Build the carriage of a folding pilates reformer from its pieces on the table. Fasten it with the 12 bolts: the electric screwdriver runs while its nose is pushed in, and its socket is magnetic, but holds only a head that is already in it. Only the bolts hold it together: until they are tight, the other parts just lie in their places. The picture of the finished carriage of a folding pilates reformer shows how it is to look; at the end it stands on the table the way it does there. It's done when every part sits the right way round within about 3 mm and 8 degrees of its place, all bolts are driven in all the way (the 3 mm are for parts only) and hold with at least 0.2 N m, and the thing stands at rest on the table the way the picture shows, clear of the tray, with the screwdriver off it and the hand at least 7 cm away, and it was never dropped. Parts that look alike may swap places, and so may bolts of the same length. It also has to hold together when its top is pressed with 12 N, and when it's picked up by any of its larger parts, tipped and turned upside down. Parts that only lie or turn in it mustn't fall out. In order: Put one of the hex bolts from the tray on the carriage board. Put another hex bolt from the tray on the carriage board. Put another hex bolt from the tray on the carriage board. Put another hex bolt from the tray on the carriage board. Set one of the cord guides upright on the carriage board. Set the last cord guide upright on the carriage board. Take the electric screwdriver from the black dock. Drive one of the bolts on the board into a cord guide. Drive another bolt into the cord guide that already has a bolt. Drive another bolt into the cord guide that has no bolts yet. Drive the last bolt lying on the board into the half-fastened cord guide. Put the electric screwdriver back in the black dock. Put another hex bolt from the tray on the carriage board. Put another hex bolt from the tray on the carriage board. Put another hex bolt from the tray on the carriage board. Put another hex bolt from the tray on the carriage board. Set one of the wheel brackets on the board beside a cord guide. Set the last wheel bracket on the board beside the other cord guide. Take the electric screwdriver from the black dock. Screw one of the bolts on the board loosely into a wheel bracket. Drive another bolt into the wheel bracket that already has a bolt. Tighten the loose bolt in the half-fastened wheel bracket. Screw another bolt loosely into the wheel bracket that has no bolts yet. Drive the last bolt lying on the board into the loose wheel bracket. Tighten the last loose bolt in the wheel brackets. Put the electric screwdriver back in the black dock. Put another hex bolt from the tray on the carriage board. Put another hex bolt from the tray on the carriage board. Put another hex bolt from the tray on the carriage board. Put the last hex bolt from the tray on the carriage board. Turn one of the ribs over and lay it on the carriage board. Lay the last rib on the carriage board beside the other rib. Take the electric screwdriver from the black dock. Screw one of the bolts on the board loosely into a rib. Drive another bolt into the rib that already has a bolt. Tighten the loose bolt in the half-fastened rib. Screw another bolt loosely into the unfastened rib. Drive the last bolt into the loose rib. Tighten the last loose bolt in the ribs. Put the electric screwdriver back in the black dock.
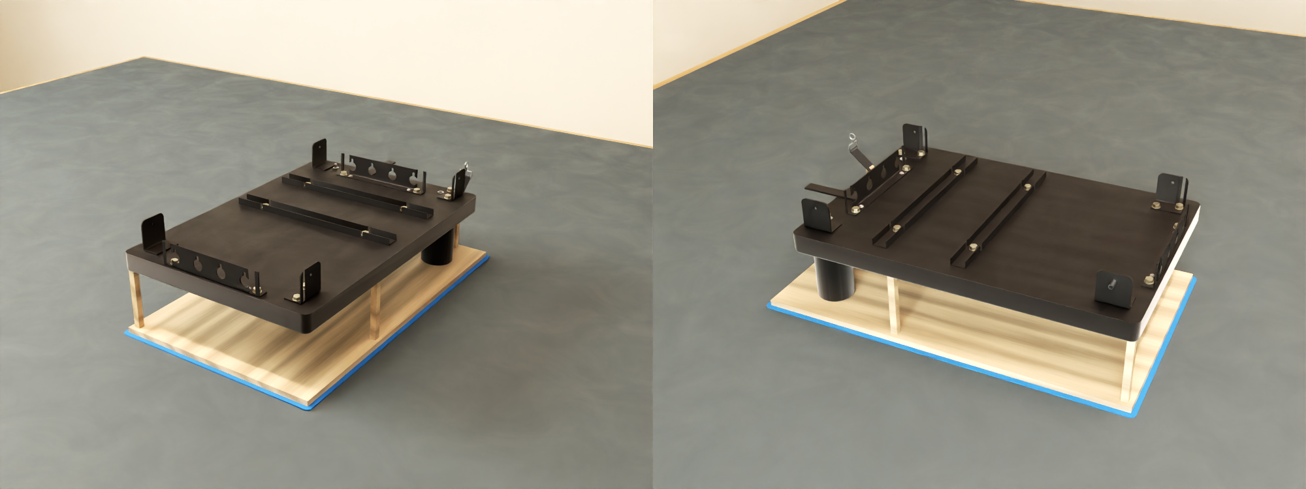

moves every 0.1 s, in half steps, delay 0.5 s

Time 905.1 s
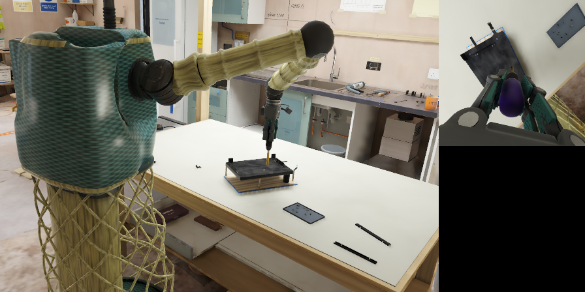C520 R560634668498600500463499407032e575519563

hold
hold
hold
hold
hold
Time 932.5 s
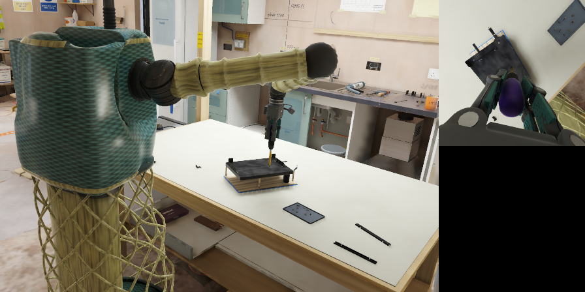C520 R566634672497600501449500414032e578533560

R508498508502508500500
hold
hold
hold
hold
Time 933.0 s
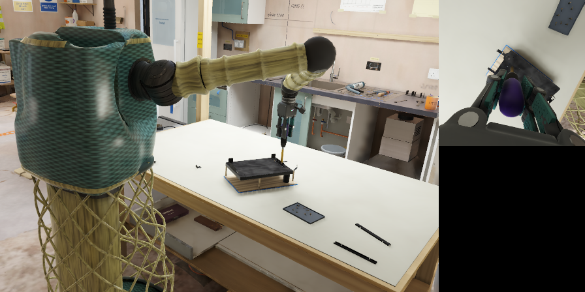C520 R580634680498600502423500436032e579531568

hold
hold
hold
hold
hold
hold
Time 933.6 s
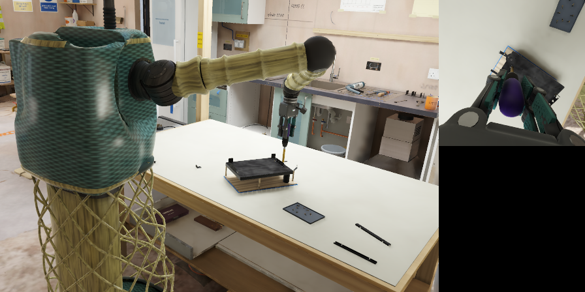C520 R581634681498600503422501437032e579531568

hold
R498498500
R498502502
R498508502
R498514502500502500500
R500516500
R500512500
R498506500
R498500500
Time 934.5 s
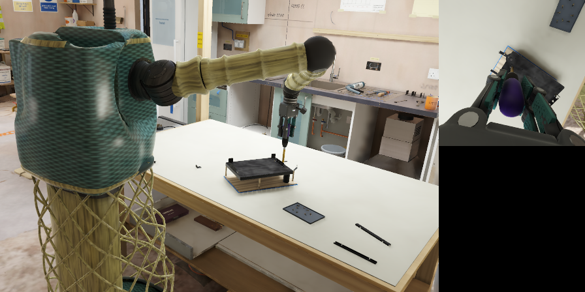C520 R581635681498600503422500437032e579531569

hold
hold
hold
hold
hold
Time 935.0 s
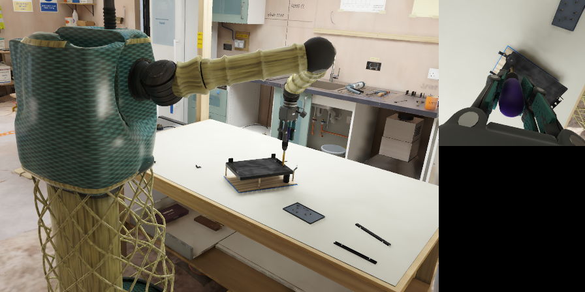C520 R581639681498600503421500438032e579532570

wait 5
R498498500
hold
R498500500
hold
hold
R498500500
hold
R500500498
R502500498
R504500498
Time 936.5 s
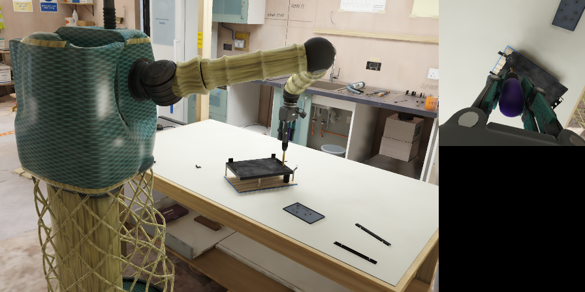C520 R581639681498600503421500438032e579532570

R504500502
R502500504498500498500
R498498506
R496500506
R496498502
R494498500
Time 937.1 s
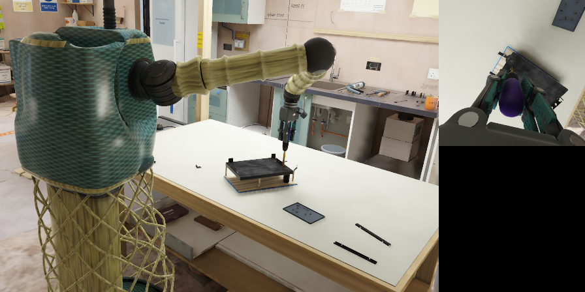C520 R582639681498600503422500438032e579532570

R494498498
R498496496
R498498496
R500500498
hold
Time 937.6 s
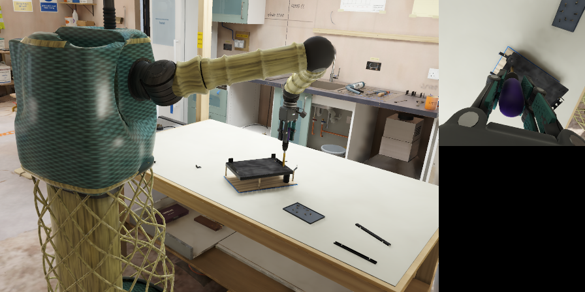C520 R581639682499600502422500438032e579531571

R500500500
hold
R498498500
R498498500
hold
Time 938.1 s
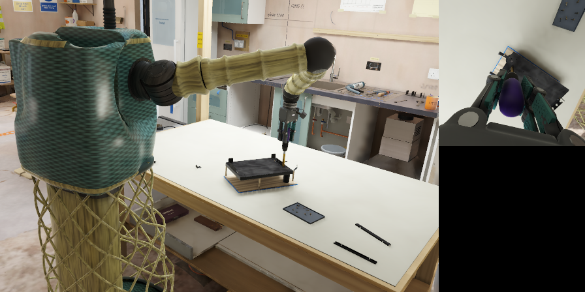C520 R581640681499600503422501438032e579532570

hold
hold
hold
Re494478512
hold
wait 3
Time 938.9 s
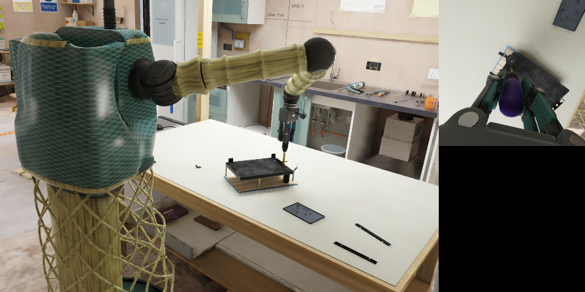C520 R581640681499600503422501438032e579532571

hold
hold
hold
hold
hold
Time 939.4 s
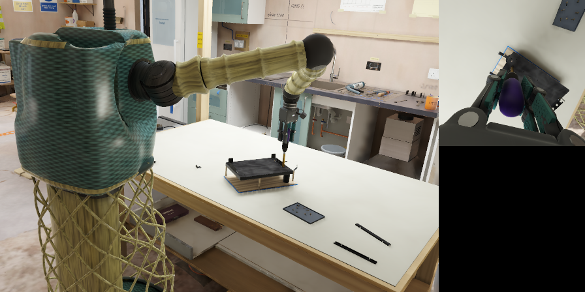C520 R581640681499600503422501438032e578529572

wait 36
R498498500
R498504500
R498510500
R498514500
R500512500
hold
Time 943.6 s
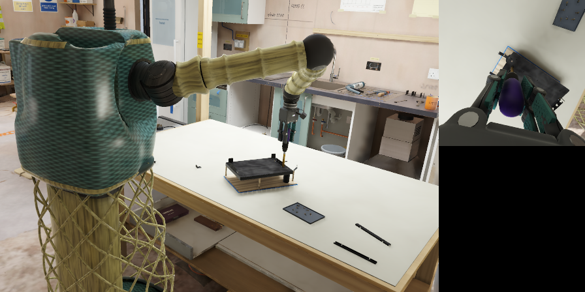C520 R581640681499600503422501438032e578529572

hold
hold
hold
R498510498
hold
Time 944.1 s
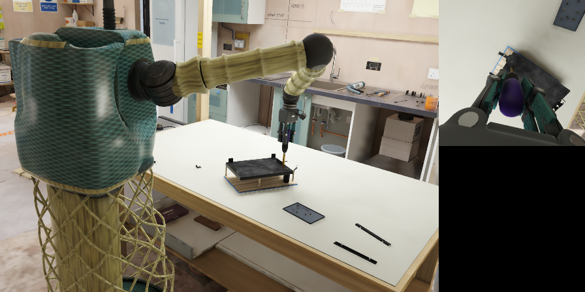C520 R581641682499600502422501438032e579529573

hold
R500508500
hold
hold
R498510498
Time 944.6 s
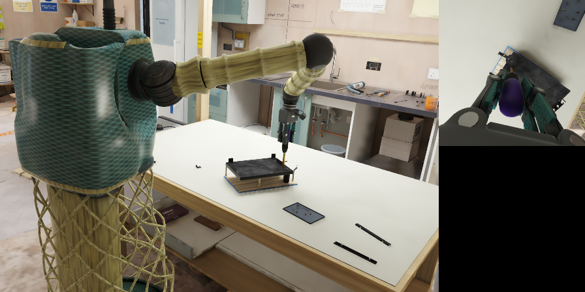C520 R581641681499600503422501438032e579529573

hold
hold
hold
hold
hold
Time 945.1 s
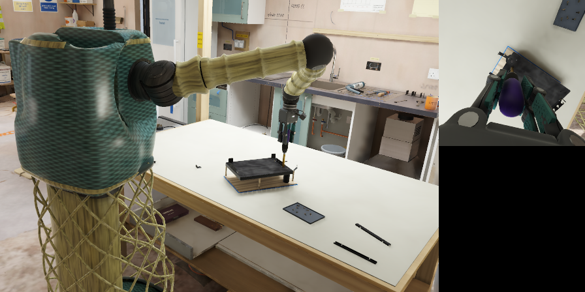C520 R581642682499600502422501438032e579529573

hold
hold
R500510500
hold
hold
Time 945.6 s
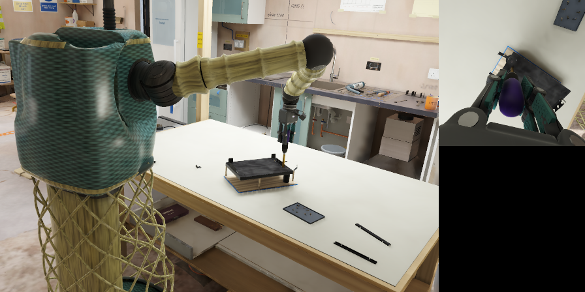C520 R581642681499600503422501438032e579530573

hold
hold
hold
R498510498
hold
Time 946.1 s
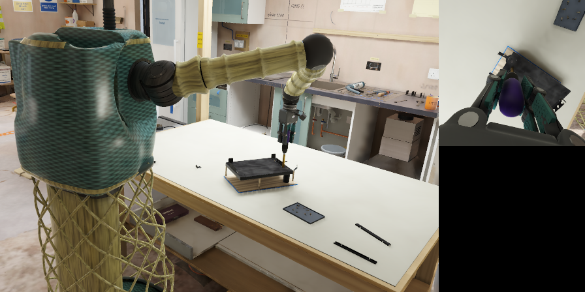C520 R581642682499600502422501438032e579530573

hold
hold
hold
hold
hold
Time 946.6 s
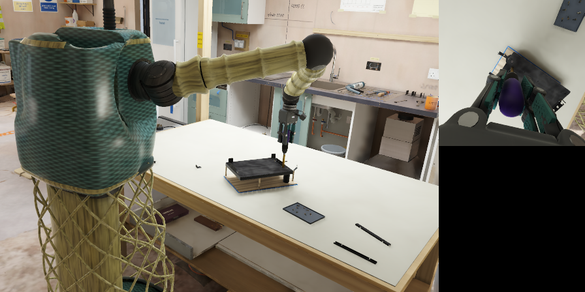C520 R581642682499600503422501438032e579530573

hold
Re496488510
hold
hold
hold
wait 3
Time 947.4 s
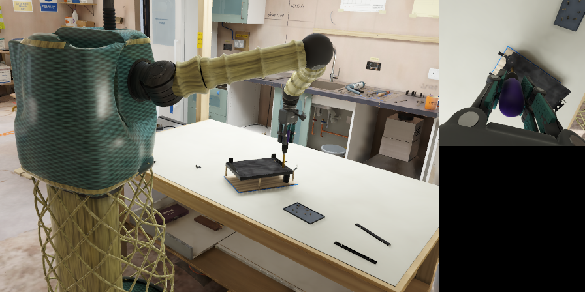C520 R581642681499600503422501438032e578528574

hold
hold
hold
hold
hold
hold
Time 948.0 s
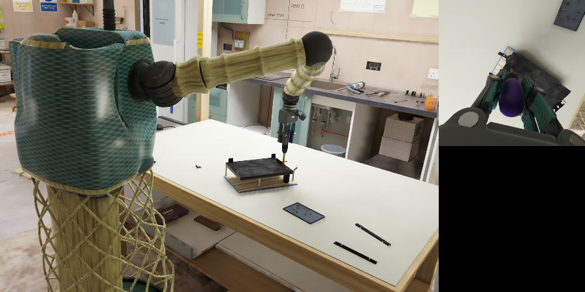C520 R581642682499600503422501438032e578528574

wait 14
R500508500
R500500498
R498490498
R498474496
R498456498
R496444500
R494448502
R496462502
R498478502
R500490502
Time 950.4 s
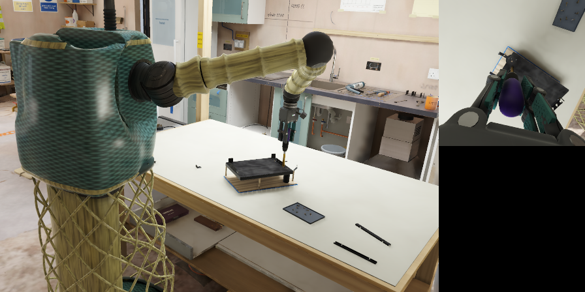C520 R582637681498600503422500438032e577527571

hold
hold
hold
hold
hold
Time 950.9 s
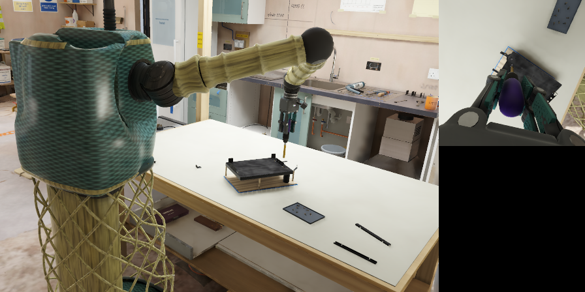C520 R581628681499600502422500438032e577524569

hold
R496496502 B500500504
R490496514500498500500 B500500514
R477498540500494500500 B500500529
R463498564500490500500 B500500544
R451498577500488498500 B500500555
R447496569500488498500 B500500563
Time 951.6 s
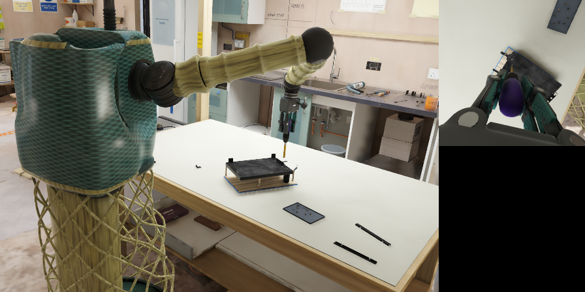C520 R581629682499600502422500438032e577524570

R449492551500490498500 B500500568
R458492535 B500500569
R476494518502498500500 B500500567
R500498498 B500500560
R526500480502502502500 B500500550
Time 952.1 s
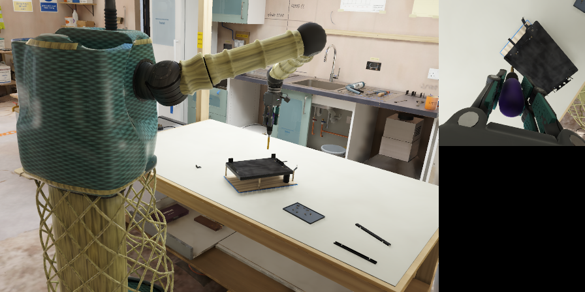C520 R557629721498600502438500422032e573519620

R554502465500508502500 B500500536
R567502457500510502500 B500500521
R569496453500512500500
R561494449500512500500
R546494461500508500500
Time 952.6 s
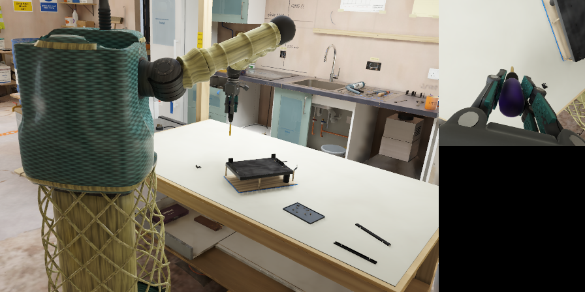C520 R511628761498600501462500407032e559518663

R528498478500504498500
R512500492498502498500
R502498496
hold
hold
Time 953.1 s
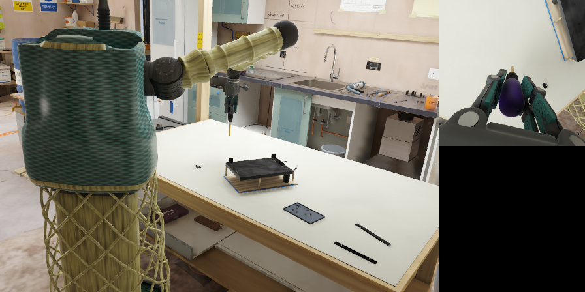C520 R520628755497600502458500409032e567524653

hold
hold
hold
hold
hold
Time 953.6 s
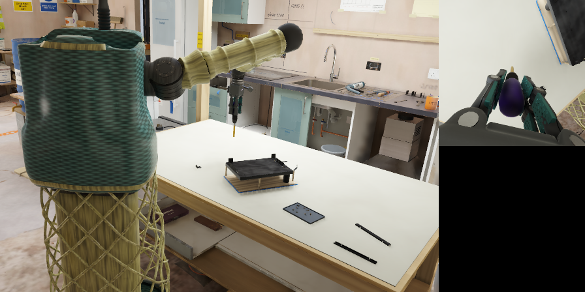C520 R523628753498600501457500410032e568524651

hold
R490498500
R478498502500502500500
R456496507500504500500
R434496509500506500500
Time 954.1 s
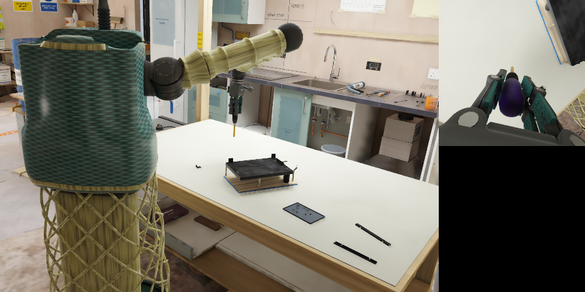C520 R523628753498600501457500410032e568524651

R416496511500508500500
R406498513500508500500
R400498513500510500500
R400496513502510500500
R400494513502510500500
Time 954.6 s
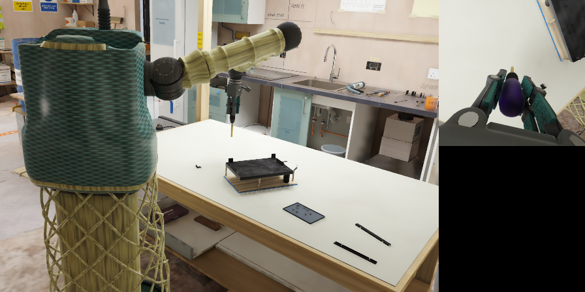C520 R516629754497600501455500411032e564521656

R400496513500510502500
R402498513500508502500
R400500515500508502500
R400498515500510500500
R404496515502510500500
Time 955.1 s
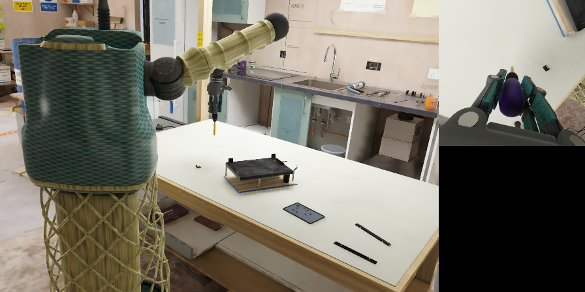C520 R490629758498600502447501415032e551513673

R402496515502510502500
R402498515500510502500
R402498517500510500500
R400498517502508500500
R400500513502508500500
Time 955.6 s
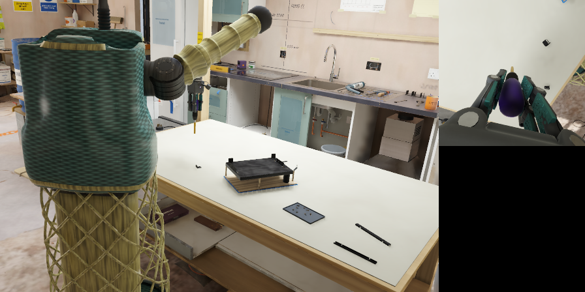C520 R463629763498600502440500420032e534507690

R404498513500510502500
R404498515500510502500
R402500515500508500500
R398498515502508500500
R398498513502510502500
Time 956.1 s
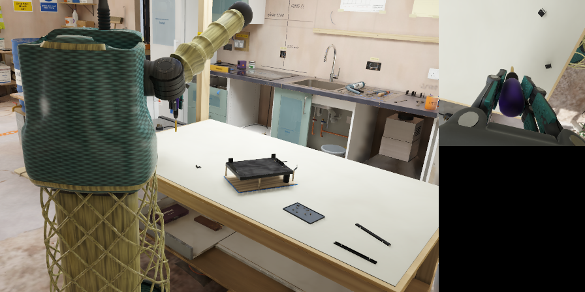C520 R436629768498600502433501426032e513505705

R402498511502510502500e416500529
R408500513502508500500
R424504511500506500500
R442510507500506502500
R466510504
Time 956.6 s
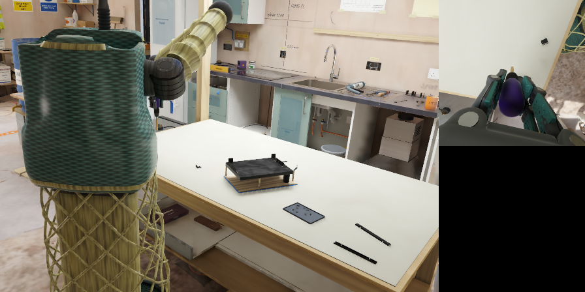C520 R408629772498600503426501432032e491506716

R488508500
hold
hold
R500498500
hold
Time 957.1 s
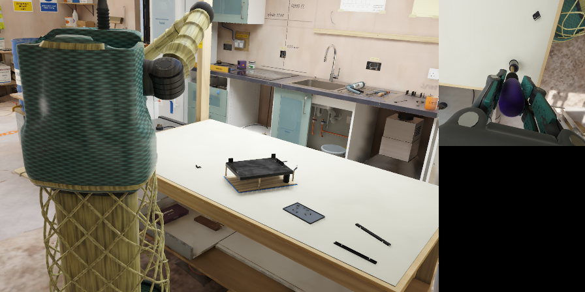C520 R387631775498600503422500438032e475508722

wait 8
R500502500
R500508500
R500518498
R500526496500502498500
R500536498
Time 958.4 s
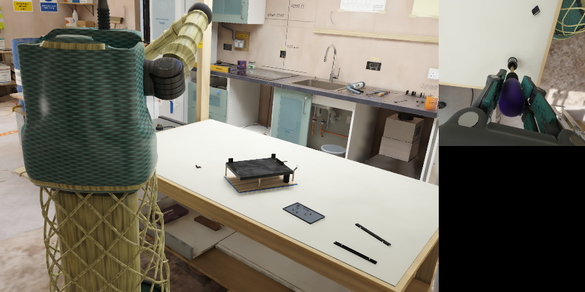C520 R387632775498600503422500437032e474508722

R500544500500500500500
R500550500
R502552500
R502548500
R500546498e484522510
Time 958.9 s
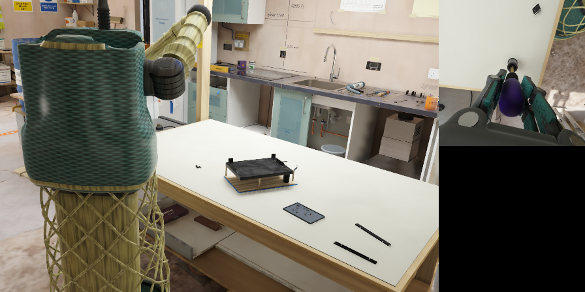C520 R387639775499600503421501438032e472512724

R500536498
R500524498
R500512498
R500506498
hold
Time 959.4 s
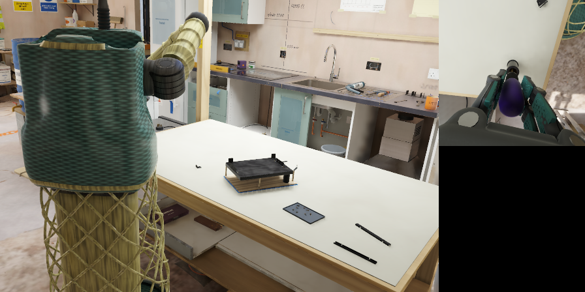C520 R387653775498600503422500438032e470520727

hold
hold
hold
hold
hold
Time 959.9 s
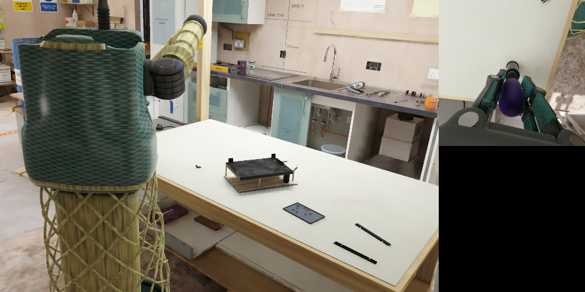C520 R387657775498600503422500438032e468522728

hold
R500500498
R500504498
R500506498
R498506500500500500518
R498504500
R500502500
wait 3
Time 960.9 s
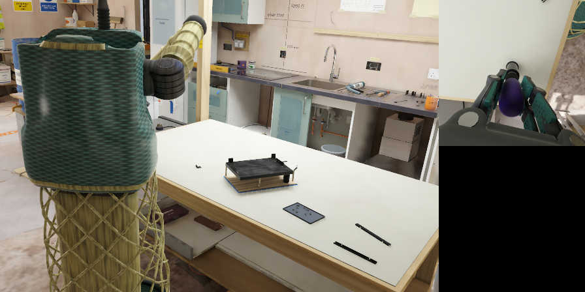C520 R387659775498600503422500438032e468523729

hold
R500494498
R500488498
R500476500
R500466500500500500505
R500454500
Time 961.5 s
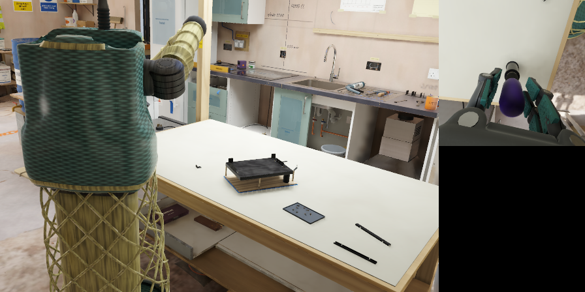C520 R387659775498600503422500438050e468523729

R500444500
R500442500
R500450498
R500464500
R500476500500500500503
